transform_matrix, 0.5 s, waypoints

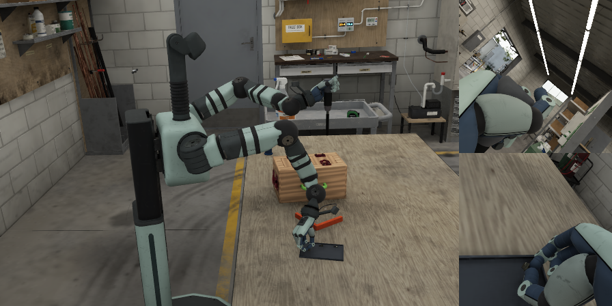R 410 -351 14, 10 -27 -96, -93 -36 0, 0, tips 15 34 89, 16 46 91, 6 37 53, -8 36 47. L 637 -103 535, 63 -72 30, -68 -69 -24, 0, tips 33 -54 86, 17 -30 64, 5 -28 61, -8 -26 55. Base. Camera -135 -1635 892, 20 92 -34, 97 -23 -5
right matrix: 0.349 -0.932 0.102 0.410 -0.891 -0.363 -0.273 -0.351 0.292 0.004 -0.957 0.014; gripper: 0.000; thumb: 0.015 0.034 0.089; index: 0.016 0.046 0.091; middle: 0.006 0.037 0.053; ring: -0.008 0.036 0.047
left matrix: -0.378 -0.679 0.629 0.637 0.052 -0.694 -0.718 -0.103 0.924 -0.239 0.298 0.535; gripper: 0.000; thumb: 0.033 -0.054 0.086; index: 0.017 -0.030 0.064; middle: 0.005 -0.028 0.061; ring: -0.008 -0.026 0.055
base: 0.000 0.000 0.000

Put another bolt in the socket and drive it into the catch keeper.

right matrix: 0.372 -0.922 0.108 0.411 -0.882 -0.387 -0.269 -0.349 0.290 0.005 -0.957 0.022; thumb: 0.016 0.039 0.087; index: 0.017 0.041 0.087; middle: 0.006 0.038 0.053; ring: -0.008 0.035 0.048
left matrix: -0.372 -0.739 0.562 0.626 0.085 -0.630 -0.772 -0.106 0.924 -0.239 0.297 0.543; thumb: 0.028 -0.063 0.080; index: 0.017 -0.036 0.042; middle: 0.005 -0.038 0.044; ring: -0.007 -0.037 0.041
